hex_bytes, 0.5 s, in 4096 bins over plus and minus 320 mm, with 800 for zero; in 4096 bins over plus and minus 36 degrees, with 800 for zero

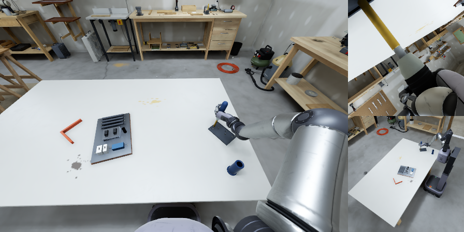R 284 511 496, 30 4 95, -95 15 29, 0, tips 14 55 98, 17 61 105, 4 33 102, -11 49 102. Base. Head 0 50. Camera 1412, 0 76 65, 100 0 0

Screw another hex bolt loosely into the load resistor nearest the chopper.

7F98238793D67507B7FFF7FA7F98078008008008007FB7F8800800800800800800800800
